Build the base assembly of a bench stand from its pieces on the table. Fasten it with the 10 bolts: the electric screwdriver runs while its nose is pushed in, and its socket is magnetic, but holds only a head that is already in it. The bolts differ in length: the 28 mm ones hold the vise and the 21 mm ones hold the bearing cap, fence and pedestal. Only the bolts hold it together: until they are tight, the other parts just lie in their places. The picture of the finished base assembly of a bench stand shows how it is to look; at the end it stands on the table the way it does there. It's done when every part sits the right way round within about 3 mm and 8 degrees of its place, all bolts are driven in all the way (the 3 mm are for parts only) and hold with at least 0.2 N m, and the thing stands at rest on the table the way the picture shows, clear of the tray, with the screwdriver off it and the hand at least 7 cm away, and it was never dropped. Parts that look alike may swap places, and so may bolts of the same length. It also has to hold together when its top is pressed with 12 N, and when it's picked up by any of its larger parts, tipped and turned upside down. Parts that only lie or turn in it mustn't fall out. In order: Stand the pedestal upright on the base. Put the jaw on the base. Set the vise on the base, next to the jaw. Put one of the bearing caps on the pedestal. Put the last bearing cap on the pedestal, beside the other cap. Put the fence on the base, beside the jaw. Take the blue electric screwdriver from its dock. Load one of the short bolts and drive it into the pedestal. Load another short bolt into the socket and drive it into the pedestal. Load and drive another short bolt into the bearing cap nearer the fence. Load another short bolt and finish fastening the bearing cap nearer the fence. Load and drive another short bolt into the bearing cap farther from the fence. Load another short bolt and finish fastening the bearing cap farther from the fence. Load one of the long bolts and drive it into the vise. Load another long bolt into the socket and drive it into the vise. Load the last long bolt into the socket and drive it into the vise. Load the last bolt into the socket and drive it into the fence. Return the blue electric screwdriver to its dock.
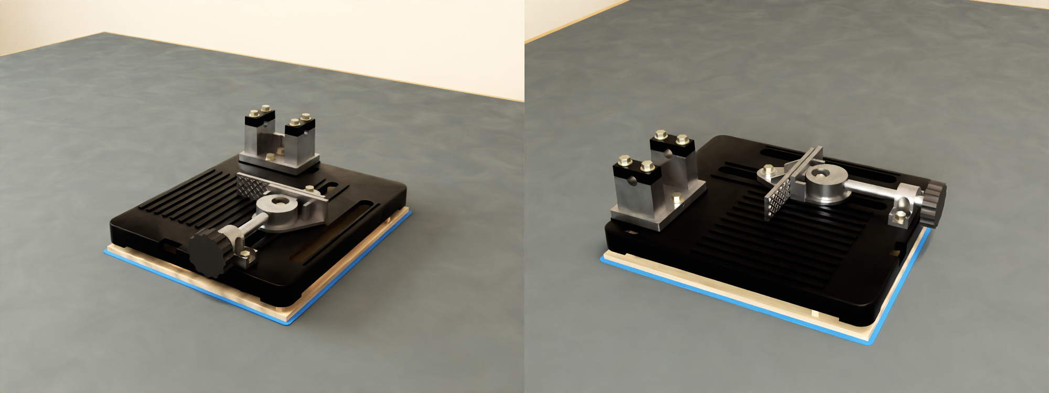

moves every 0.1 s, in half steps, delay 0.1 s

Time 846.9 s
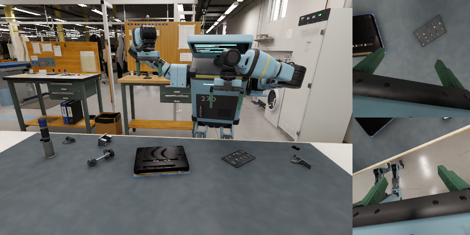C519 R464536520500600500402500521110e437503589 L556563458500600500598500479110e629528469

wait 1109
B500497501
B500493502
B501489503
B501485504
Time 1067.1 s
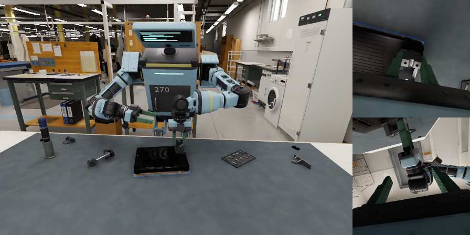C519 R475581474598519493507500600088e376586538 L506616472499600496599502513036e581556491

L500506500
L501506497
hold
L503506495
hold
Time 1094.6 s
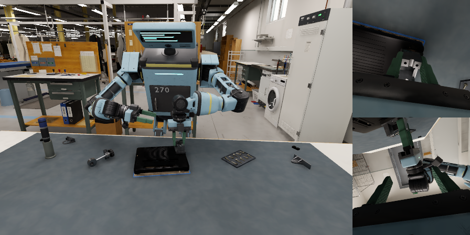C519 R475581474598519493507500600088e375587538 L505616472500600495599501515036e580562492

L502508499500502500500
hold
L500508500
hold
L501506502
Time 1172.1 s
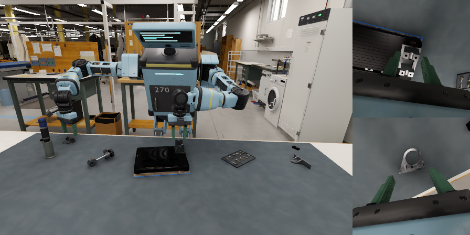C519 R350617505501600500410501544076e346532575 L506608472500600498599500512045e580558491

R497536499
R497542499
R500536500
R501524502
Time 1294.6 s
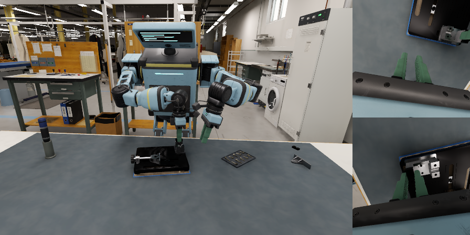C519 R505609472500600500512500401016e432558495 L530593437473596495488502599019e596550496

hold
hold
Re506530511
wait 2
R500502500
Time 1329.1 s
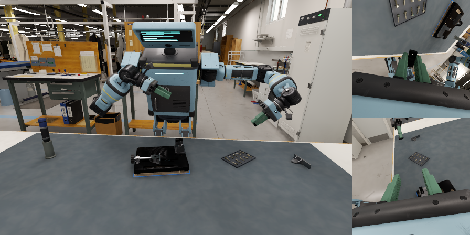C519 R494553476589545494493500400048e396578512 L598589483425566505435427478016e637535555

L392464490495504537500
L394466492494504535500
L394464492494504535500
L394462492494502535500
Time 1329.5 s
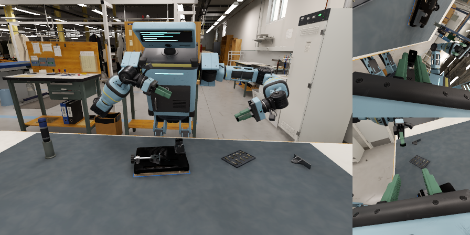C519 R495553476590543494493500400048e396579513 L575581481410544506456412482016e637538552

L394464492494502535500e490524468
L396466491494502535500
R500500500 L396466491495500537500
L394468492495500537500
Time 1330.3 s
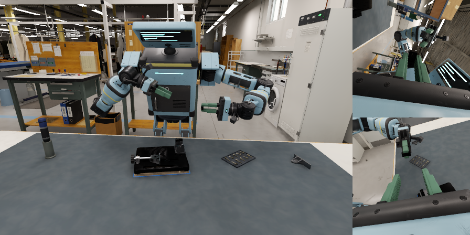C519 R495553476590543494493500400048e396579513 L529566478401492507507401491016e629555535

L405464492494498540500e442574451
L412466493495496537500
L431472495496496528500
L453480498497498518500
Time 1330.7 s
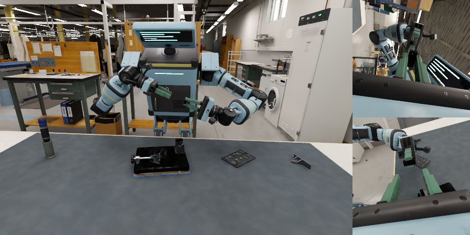C519 R495553476590543494493500400048e396579513 L509558476407465507535406495016e617571524

L477492499
L494498500
hold
hold
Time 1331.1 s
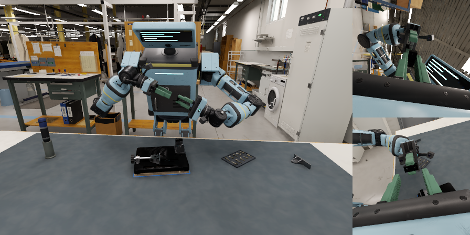C519 R495553476590543494493500400048e396579513 L503555476410457506543410497016e611576522

hold
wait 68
R504502501
R515506500
R525508498
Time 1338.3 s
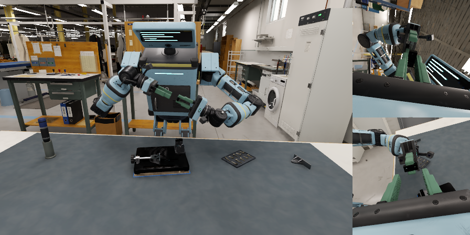C519 R495553476590543494493500400048e397579513 L503555476410458506542409497016e611576522

R531510498499502498500
R531510498
R527512500
R520510498
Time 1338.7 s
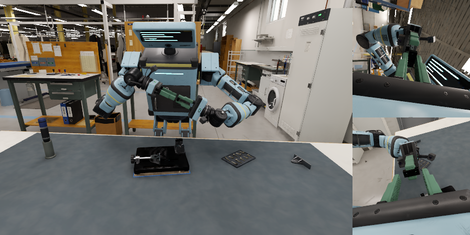C519 R501555476591542493493500400048e401580512 L503555476410458506542409497016e611576522

R513506500
R506502500500500500460
R502500499500500500460
R499500498500500500460
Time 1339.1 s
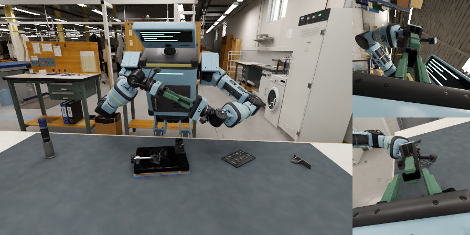C519 R504556476591542493493500400044e403581511 L503555476410458506542409497016e611576522

R500500500500500500490
R498500501500500500490
R498500501500500500490
hold
R500500500
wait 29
L500500500501500502514
L500500500501500502512
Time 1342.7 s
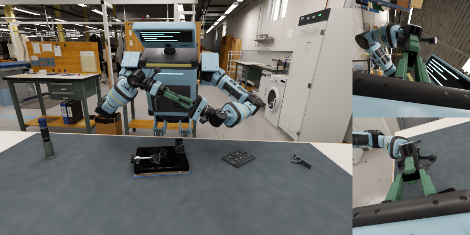C519 R504556476591542493493500400036e403581511 L503555476410458506542409497016e611576522

hold
hold
hold
L510506499
L525512498
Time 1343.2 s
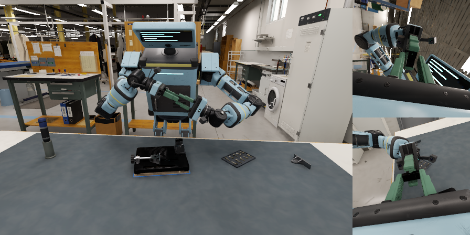C519 R504556476591542493493500400036e403581511 L503555476410457506543410497028e611576522

R497504497506504506500 L544510499
R496512495514508512500 L560504504
R494524489526514521500 L575502510
R497534484537520530500 L585502515
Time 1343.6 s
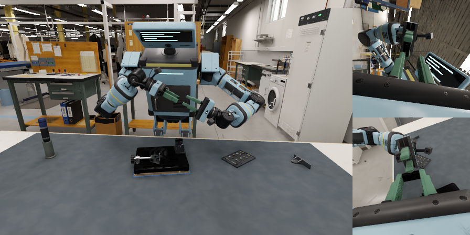C519 R504558475588548493488507401036e403579510 L513557476410457506543410497028e616574526

R500540481541528535500 L585502515
R502548479540532540500 L578506513e537460537
R503552478538536540500 L560506510
R505554477537538538500 L542504506
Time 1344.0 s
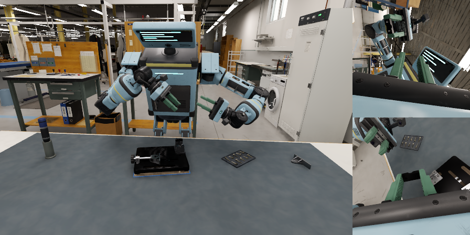C519 R503567470570571494463529412036e407572504 L531558479410457506543410497028e625566535

R507556477534542540500 L522504503
R507556475530544541500
R507556475525546540500
R507560477524546541500
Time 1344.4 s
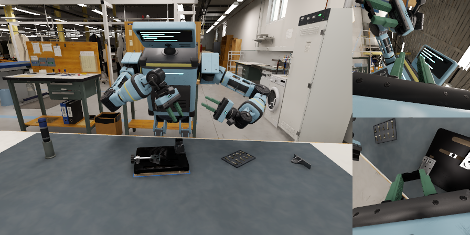C519 R505580465544590496429532437036e417565499 L535559480410457506543410497028e627564538

R508564479519548540500
R508568481515550541500
R505574484510548539500
R504576486507542534500
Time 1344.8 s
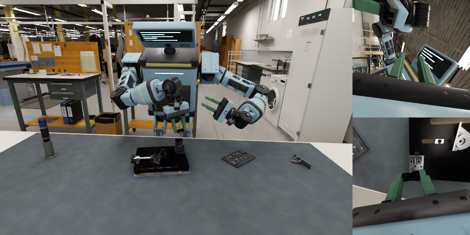C519 R507594461514599499405513471036e431561497 L535559480410457506543410497028e627564538

R503568491503528522500e541504504
R501548496501512510500
R499526498
R500508500500500500500
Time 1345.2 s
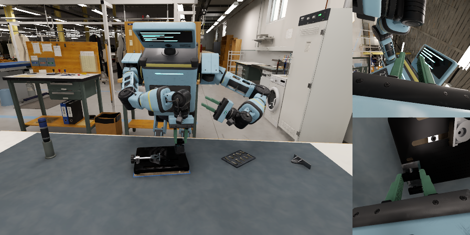C519 R507607459500600500401500488036e441562497 L535559480410457506543410497028e627564538

hold
hold
hold
R500500500
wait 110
R500504500
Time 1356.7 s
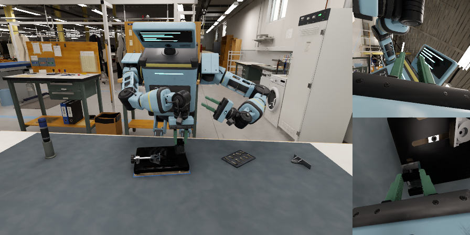C519 R507607459500600500401500488036e441562498 L535559480410457506543410497028e627564538

R500506500
R500506500502500499500
R500504500
R502504499
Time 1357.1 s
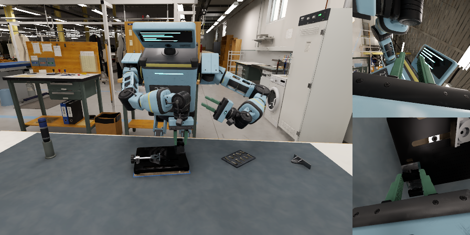C519 R507608459500600501401500488036e441563498 L535559480410457506543410497028e627564538

R502506499
R500506500
hold
hold
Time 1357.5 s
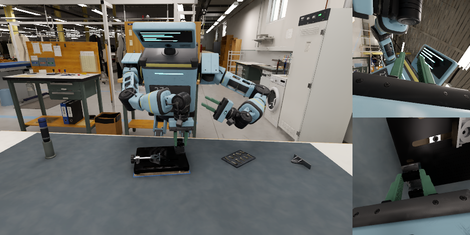C519 R507609459500600501401500488036e441563498 L535559480410457506543410497028e627564538

hold
hold
hold
Re511528513
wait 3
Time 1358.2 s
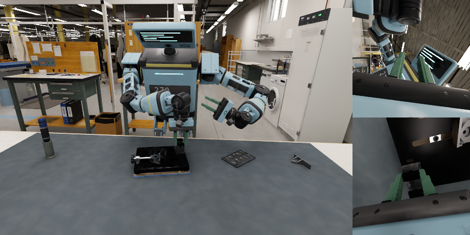C519 R507609459500600501401500488036e443567500 L535559480410457506543410497028e627564538

hold
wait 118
R500500500500500500514
R500500500500500500509
hold
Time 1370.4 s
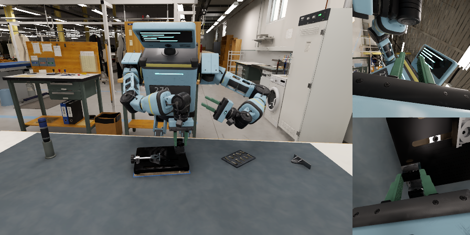C519 R507609459500600501401500488044e443567499 L535559480410457506543410497028e627564538

R500490500 L506496498504502494500
R500474500e496482493 L513488496513506489489
R502464499 L525488492526510481500
R500466500500500500505e494474489 L536498488538514473500
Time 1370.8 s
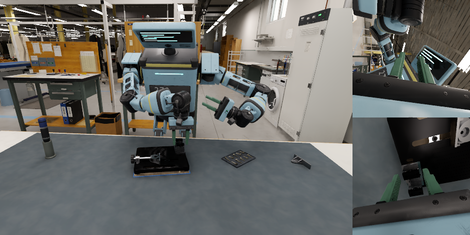C519 R507607459500600501401500488050e442565499 L536558480408460506539408492024e628561538

R500476500 L548508485548514466500
R498488501 L555512482553514462500
L559516481555510461500
R500500500 L563522480555506463500
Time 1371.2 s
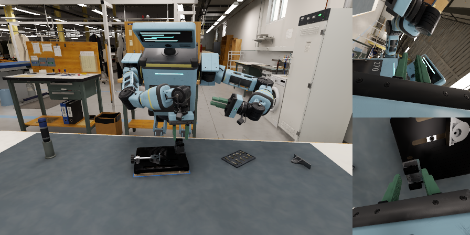C519 R507601459500600500401500488045e442561497 L545558477402481506515410458017e632551541

L567528481555504463500
L570530478557500463500
L572532477557496461500
L572534477555492461500
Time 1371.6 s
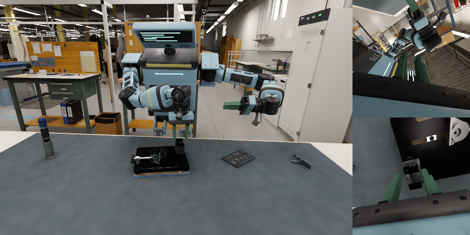C519 R507601459500600501401500488045e442561497 L560564472400506506492435425017e634546542

L572534477555488461500
L573534479555484463500
L573536479554480464500
L575538478551478463500
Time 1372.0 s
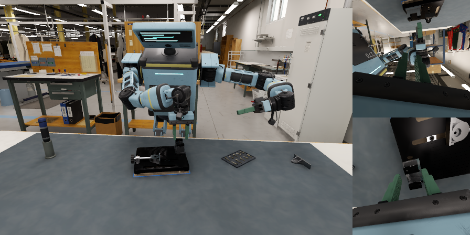C519 R507601459500600501401500488045e442561497 L576571467405532505486474404017e633544540

L577540478549474461500
L577540478549470461500
L577538479547468462500e492490475
L579538477543466463500
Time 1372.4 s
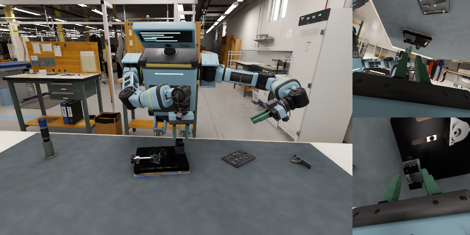C519 R507601459500600501401500488045e442561497 L593580462417555504504513401017e632543537

L579540477541462464500
L579542479538458463500
L579542477536456461500
L579542477532454462500
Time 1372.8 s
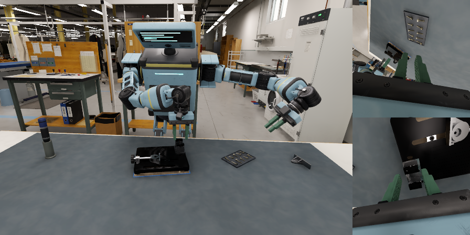C519 R507601459500600501401500488045e442561497 L610588458433574503537537415017e630542531

L577542478530452463500
L577542478526450464500
L575544478522448464500
L575544478519446462500
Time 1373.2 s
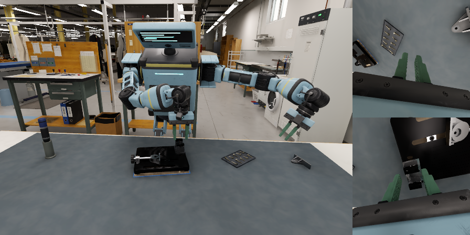C519 R507601459500600500401500488045e442561497 L627597453454589502573539445017e626542524

L573546479516446464500
L571546479514444464500
L565546481510446465500
L557546482504448467500
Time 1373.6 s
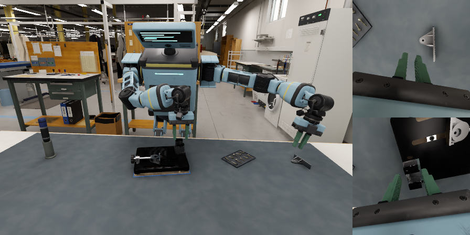C519 R507601459500600501401500488045e442561497 L643607449479598501597521485017e621543517

L544546486502458472500
L530540488500472481500
L517528493499484490500
L505514496
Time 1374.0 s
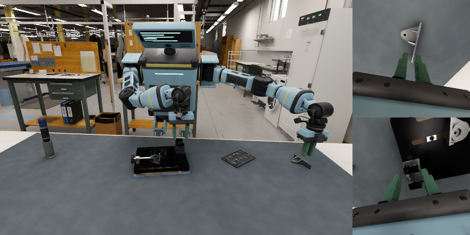C519 R507601459500600501401500488045e442561497 L653616446498600500599502516017e616547512

L502504499499500498500
hold
hold
hold
hold
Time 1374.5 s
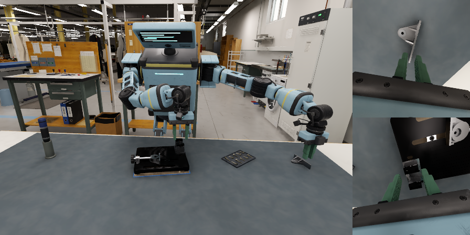C519 R507601459500600501401500488045e442561497 L654617446500600500598500519017e616548511

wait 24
L500504500
L500518500
L502534499501500502500
L501540502
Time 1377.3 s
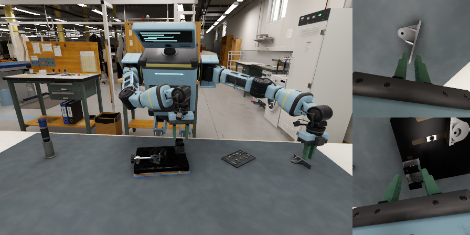C519 R507601459500600501401500488045e442561497 L654619446500600500598500518017e615548511

L496526501
L501510502
hold
hold
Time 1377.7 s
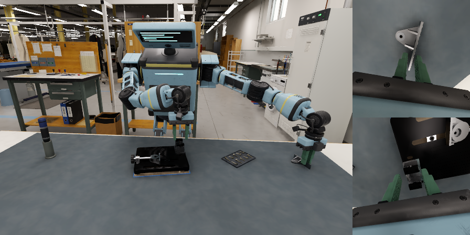C519 R507601459500600501401500488045e442561497 L654625446499600500598501519017e610552507

hold
Le477502482
hold
hold
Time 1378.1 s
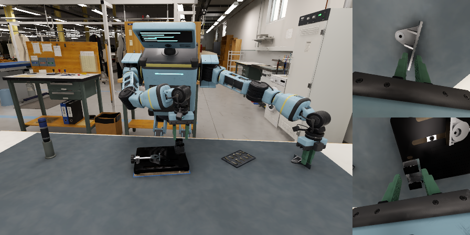C519 R507601459500600501401500488045e442561497 L654625446499600500598501519017e608552505

L501500502
hold
hold
hold
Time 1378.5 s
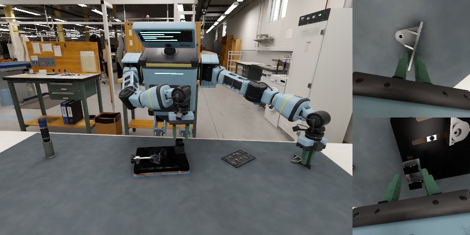C519 R507601459500600501401500488045e442561497 L654625446499600500598501519017e607552504

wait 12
L500500500500500500483
hold
hold
hold
